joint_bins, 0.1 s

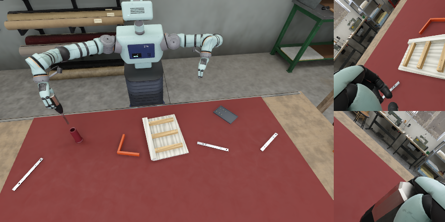R joints 83 80 -43 66 112 -86 34, 641 -448 326, 6 11 -99, 100 0 6, 25, tips 12 16 104, 17 56 106, 3 52 106. L joints 36 93 3 117 120 -90 45, 470 338 293, 0 0 -100, -94 35 0, 2, tips 14 -28 91, 15 -51 92, 5 -36 63. Torso joints 181. Base. Camera 1328 11 981, -66 10 -75, 13 99 1

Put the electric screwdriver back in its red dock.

125 128 128 131 126 132 129 31 128 128 128 128 128 128 128 128 128 128 128 128 128 128 128 128 8 128 128 128 128 128 128 128 128 128 128 128 128 128
